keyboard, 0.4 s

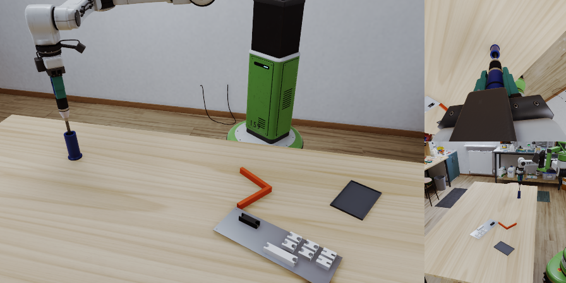R -480 476 1059, 0 100 0, -50 0 86, 33. Base. Camera 721, 0 53 85, 100 0 0

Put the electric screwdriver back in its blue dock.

> f46 x18
